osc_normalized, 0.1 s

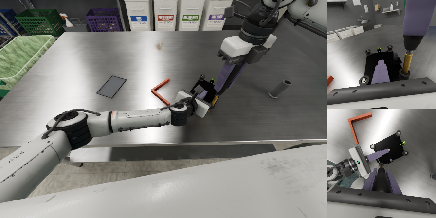R 413 -275 173, 1 1 -100, 21 -98 0, 34. L 493 -270 44, 61 -68 -40, -75 -67 0, 0. Camera 140 -12 486, 55 -9 -83, -17 -99 0

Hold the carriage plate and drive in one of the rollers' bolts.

[0.010, 0.007, 0.000, 0.000, 0.000, 0.000, 0.62, 0.000, 0.000, 0.000, 0.000, 0.000, 0.000, 1.00]
